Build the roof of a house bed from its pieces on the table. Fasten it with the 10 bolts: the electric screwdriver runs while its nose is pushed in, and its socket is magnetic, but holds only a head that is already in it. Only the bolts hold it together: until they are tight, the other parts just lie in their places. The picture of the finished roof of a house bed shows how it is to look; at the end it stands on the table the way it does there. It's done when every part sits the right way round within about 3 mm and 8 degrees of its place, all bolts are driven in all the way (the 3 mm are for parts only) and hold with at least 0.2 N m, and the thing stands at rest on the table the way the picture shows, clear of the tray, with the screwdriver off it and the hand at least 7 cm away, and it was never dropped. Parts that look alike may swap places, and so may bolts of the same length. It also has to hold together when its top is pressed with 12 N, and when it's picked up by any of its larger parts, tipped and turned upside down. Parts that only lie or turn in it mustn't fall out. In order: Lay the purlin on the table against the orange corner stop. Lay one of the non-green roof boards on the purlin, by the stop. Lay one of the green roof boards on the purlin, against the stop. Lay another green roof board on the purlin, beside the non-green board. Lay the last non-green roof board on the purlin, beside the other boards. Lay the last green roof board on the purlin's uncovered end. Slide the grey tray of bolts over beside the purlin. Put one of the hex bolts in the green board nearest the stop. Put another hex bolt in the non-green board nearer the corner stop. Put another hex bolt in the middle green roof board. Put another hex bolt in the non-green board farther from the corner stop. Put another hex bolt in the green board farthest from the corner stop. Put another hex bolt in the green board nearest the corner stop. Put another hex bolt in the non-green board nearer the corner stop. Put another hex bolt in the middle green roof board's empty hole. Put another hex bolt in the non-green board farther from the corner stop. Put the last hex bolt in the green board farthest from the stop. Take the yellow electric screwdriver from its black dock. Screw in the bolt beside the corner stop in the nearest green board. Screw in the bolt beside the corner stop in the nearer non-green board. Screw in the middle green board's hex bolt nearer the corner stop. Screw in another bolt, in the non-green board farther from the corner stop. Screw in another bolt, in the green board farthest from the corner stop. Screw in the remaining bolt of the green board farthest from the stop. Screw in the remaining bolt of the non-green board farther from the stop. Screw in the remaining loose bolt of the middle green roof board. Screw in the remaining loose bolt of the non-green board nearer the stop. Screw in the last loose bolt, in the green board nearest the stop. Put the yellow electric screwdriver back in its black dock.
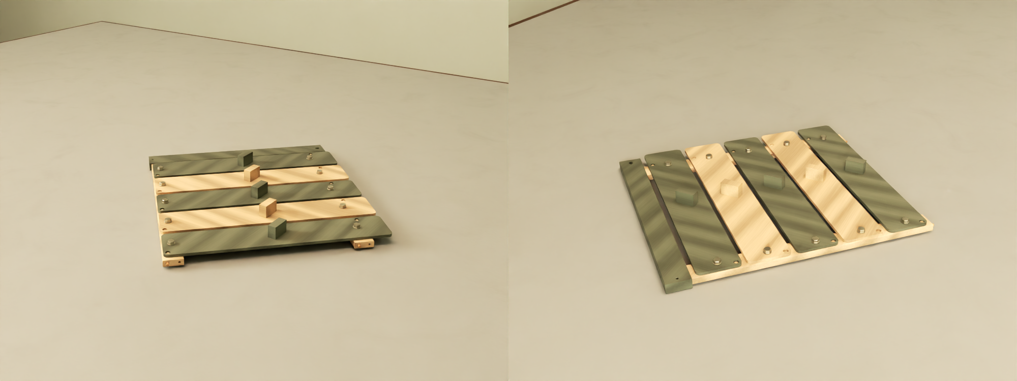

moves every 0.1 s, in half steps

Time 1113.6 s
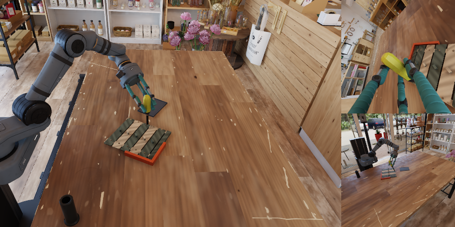C537 R489660475555548432418518446045e413599483

R523480533465498499500
R525484534465498499500
R523490529471498498500
R516494521478498498500
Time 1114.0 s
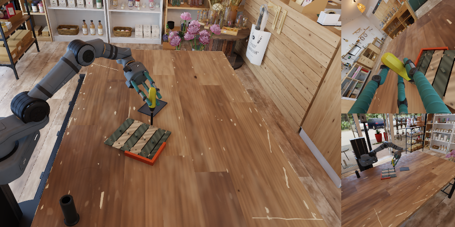C537 R493658482556530423418505443045e417614495

R511496512486500499500
R507498508491500500500
R506500506
R503500505497498499500
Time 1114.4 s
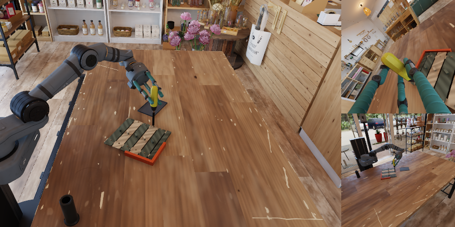C537 R495657484555526421418501443045e418620499

hold
R501500502497500499500
hold
hold
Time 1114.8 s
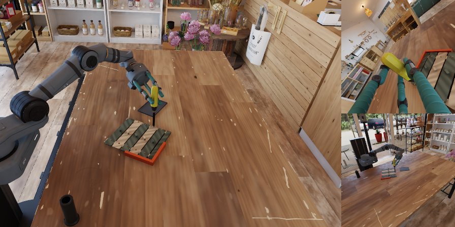C537 R495658484556524421418501443045e418622499

R499498498
hold
hold
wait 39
R500502500
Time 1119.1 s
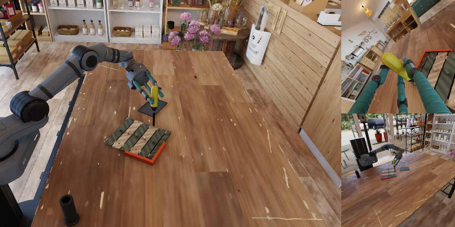C537 R495658484556524421418501443045e418621499

R500506500
R500506500
R500506500
R500506500
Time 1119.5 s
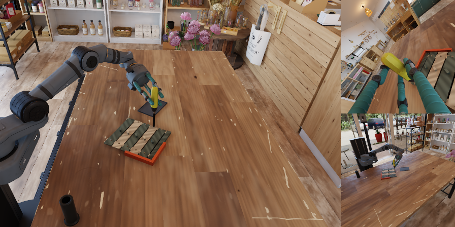C537 R495659484556524421418501443045e419622499

R498508501
R500508500
hold
hold
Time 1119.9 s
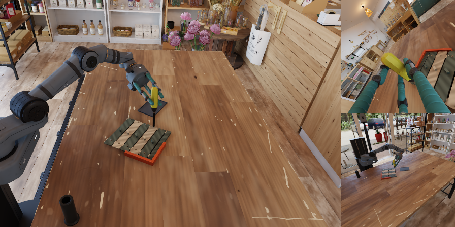C537 R495659484556524421418501443045e419622500

hold
R499508498
hold
hold
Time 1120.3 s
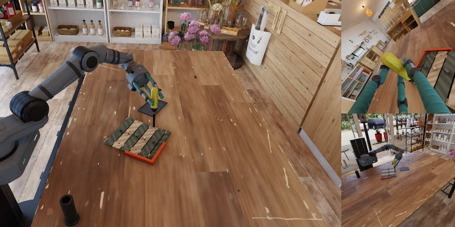C537 R495660484556524421418501442045e419622499

hold
hold
hold
hold
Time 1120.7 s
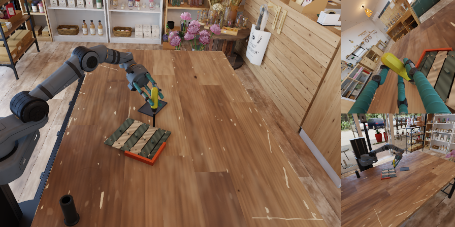C537 R495660484556524421418501443045e419622499

hold
hold
hold
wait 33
R500508500
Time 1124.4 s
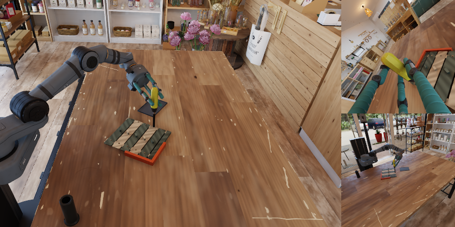C537 R495660484556524421418501443045e419622499

R500512500
R500514500
hold
R500512500
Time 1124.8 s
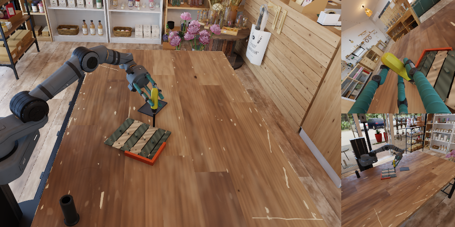C537 R495660484556524421418501442045e419623500

R500514500
R499516498
hold
hold
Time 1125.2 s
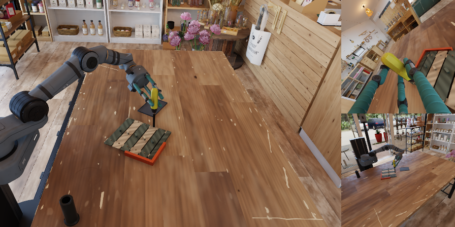C537 R495661484556524421418501442045e419623500

R502518499
hold
hold
R499516498
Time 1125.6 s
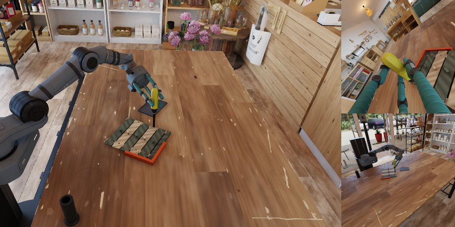C537 R495661484556524421418501442045e419623500

hold
R499518498
hold
hold
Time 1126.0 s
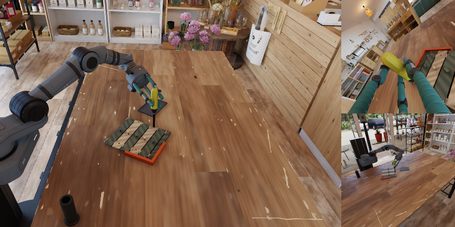C537 R495661484556524421418501442045e419623500

hold
hold
hold
hold
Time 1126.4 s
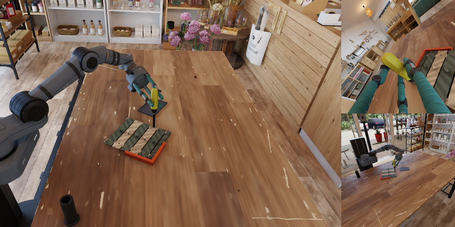C537 R495661484556524421418501442045e419623500

R501518497
hold
hold
hold
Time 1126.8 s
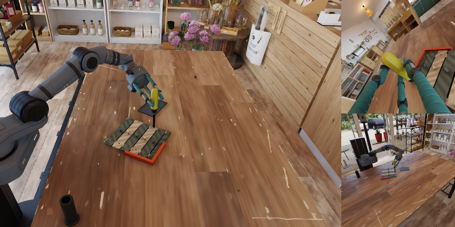C537 R495661484556524421418501442045e419623500

hold
R499518498
hold
hold
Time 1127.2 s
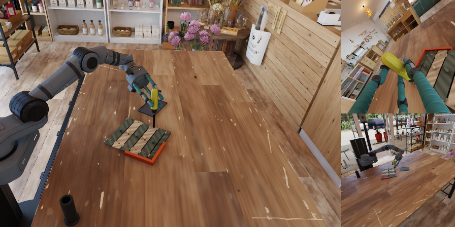C537 R495661484556524421418501442045e419623500

hold
hold
hold
R501518497
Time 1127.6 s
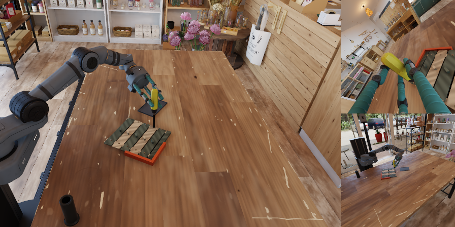C537 R495661484556524421418501442045e419623500

hold
hold
R499518498
hold
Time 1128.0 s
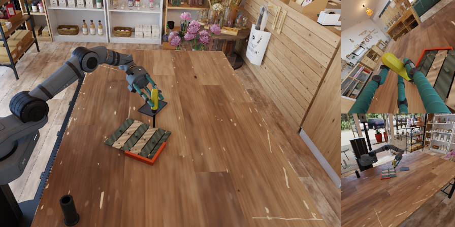C537 R495661484557524421419501442045e419623500

hold
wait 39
R499516498
R501510497
R502504495503502501500
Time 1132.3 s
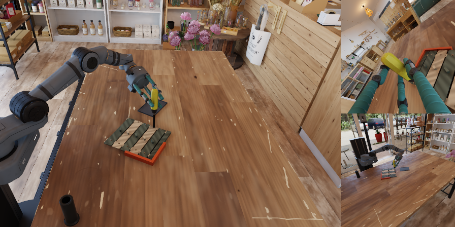C537 R495661484556524421418501442045e419623500

R499500489507502501500
R497500481512500498500
R495504471520500496500
R494506460527502495500
